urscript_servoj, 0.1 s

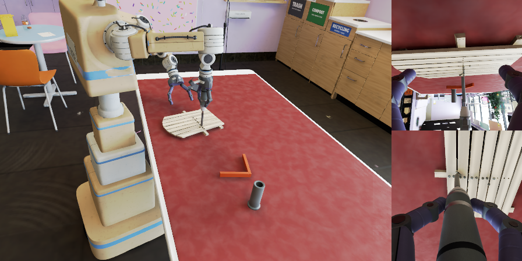R joints 98 33 -107 102 -74 1 68, 399 -245 161, 4 2 -100, 0 100 2, 25, tips 0 -19 145, 0 23 146. L joints 77 14 -118 77 -15 14 -26, 394 -27 74, -3 -71 -70, 100 -5 1, 109, tips 0 63 146, 0 -62 147. Torso joints 538. Base. Camera -248 -1185 758, 45 70 -56, 86 -51 6
servoj([1.7138, 0.5739, -1.8761, 1.7774, -1.2886, 0.0258, 1.1954]) # right
rq_move(204) # right
set_thumb([0.000, -0.019, 0.145]) # right
set_index([0.000, 0.023, 0.146]) # right
servoj([1.3368, 0.2437, -2.0680, 1.3479, -0.2688, 0.2455, -0.4518]) # left
rq_move(34) # left
set_thumb([0.000, 0.063, 0.146]) # left
set_index([0.000, -0.062, 0.147]) # left
set_torso([0.538])
set_base([0.000, 0.000, 0.0000])

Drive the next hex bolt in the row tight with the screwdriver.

servoj([1.7379, 0.5716, -1.9203, 1.7834, -1.2529, 0.0370, 1.2005]) # right
rq_move(233) # right
set_thumb([0.000, 0.005, 0.133]) # right
set_index([0.000, -0.016, 0.127]) # right
servoj([1.3414, 0.2463, -2.0664, 1.3548, -0.2713, 0.2432, -0.4494]) # left
rq_move(35) # left
set_index([0.000, -0.063, 0.147]) # left
set_torso([0.536])
set_base([0.000, 0.000, 0.0001])
